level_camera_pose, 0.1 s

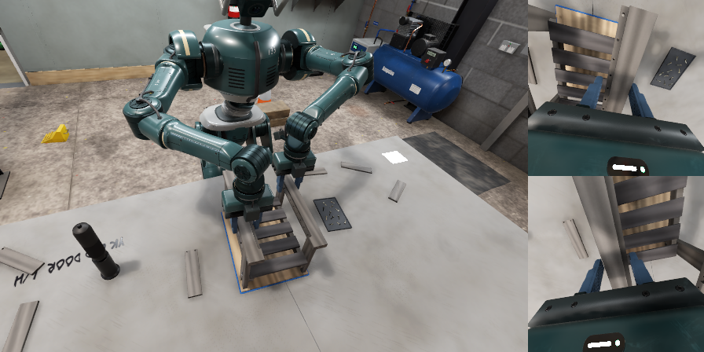R 7 534 374, 0 100 -1, 95 0 30, 46. L 129 535 527, 1 100 -1, 95 -1 30, 46. Base. Camera 735, 7 69 72, 99 -10 0
R502633344500600499595500530046 L532634382501600499595499530046 B500500500

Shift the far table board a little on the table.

R502633344500600499595500530006 L532634382501600499595499530006
